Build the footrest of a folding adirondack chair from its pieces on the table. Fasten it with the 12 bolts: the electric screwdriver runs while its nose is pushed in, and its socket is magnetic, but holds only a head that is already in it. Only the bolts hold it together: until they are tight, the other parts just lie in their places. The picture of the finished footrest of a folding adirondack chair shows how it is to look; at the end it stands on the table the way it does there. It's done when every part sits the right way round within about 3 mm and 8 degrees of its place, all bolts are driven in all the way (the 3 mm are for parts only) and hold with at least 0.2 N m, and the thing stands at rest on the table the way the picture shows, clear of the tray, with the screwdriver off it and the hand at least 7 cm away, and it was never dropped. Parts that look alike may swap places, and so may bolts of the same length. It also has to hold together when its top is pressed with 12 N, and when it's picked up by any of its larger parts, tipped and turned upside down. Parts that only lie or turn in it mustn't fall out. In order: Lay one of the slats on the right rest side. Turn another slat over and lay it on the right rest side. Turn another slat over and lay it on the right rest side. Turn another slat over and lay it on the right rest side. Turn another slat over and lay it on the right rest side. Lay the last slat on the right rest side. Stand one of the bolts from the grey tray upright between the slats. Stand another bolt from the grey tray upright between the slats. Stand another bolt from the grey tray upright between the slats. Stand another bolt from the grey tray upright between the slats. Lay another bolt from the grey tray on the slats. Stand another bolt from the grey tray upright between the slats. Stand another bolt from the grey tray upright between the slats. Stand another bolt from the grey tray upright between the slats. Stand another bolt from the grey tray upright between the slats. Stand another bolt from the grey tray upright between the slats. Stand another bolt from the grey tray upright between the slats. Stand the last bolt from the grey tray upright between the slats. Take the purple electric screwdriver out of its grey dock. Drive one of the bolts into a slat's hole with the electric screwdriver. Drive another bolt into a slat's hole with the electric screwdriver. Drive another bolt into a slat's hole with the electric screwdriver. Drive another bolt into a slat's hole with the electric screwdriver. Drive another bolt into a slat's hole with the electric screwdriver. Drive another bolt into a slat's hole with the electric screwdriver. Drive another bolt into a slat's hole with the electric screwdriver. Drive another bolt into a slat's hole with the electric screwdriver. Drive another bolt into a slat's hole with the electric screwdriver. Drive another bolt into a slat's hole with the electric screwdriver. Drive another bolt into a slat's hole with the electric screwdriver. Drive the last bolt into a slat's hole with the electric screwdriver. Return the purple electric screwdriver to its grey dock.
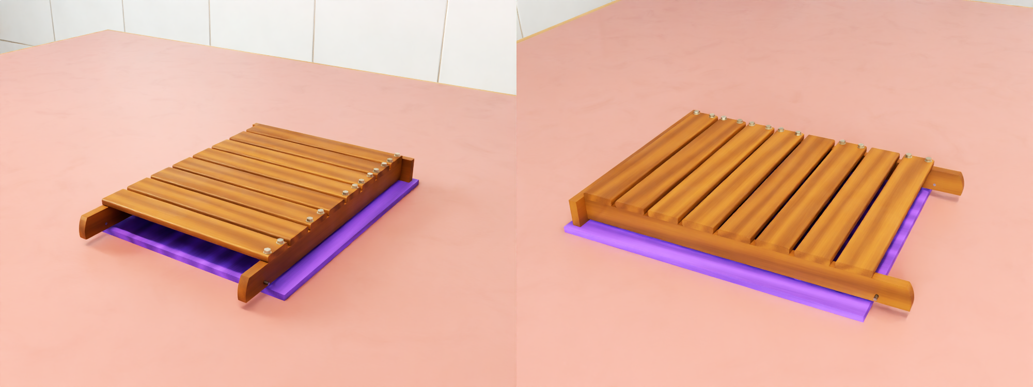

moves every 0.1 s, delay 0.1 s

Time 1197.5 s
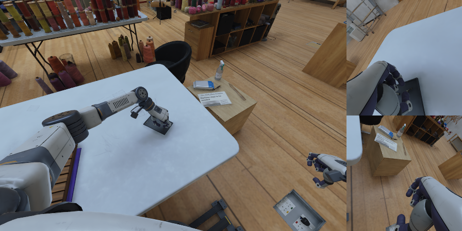C549 R628640297500600500521500598027t516518607i516576607m506544575r490540566l479539559e619601191 L483665369503600499402503517005t518467607i518438608m507456572r490460563l479461558e414595313 E512549

L497499500500475500500r500500502l500500502
L497499501500475500500m499500501r500500502e478494491
L497499500500475500500
L497499500500476500500m500500501
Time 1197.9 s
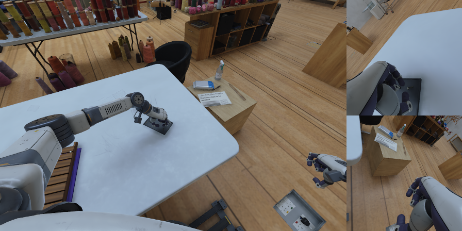C549 R628641297500600500521500598027t516518607i516576607m506544575r490540566l479539559e619601191 L482665369502600499401502488006t518468607i518438608m506456574r490460566l478461559e407595310 E512549

L497499499499475500500
L497500499499475501500
L497499500500475501500
L496499500500475501500
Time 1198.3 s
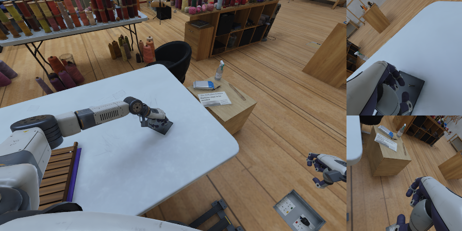C549 R628641297500600500521500598027t516518607i516576607m506544575r490540566l479539559e619601191 L480665369501600499410501455006t518468607i518438608m506456574r490460566l478461559e401592308 E512549

L497499500500475500500
L497499500500475500500
L497498500500475500500
L496498500500475501500
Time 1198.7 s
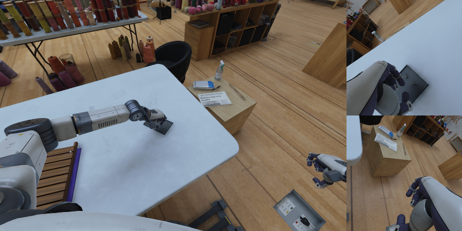C549 R628641297500600500521500598027t516518607i516576607m506544575r490540566l479539559e619601191 L479664369501600500433500425006t518468607i518438608m506456574r490460566l478461559e398594304 E512549

L497499501500475501500
L497499501500475500500
L497499501500475500500
L497499500500475500500
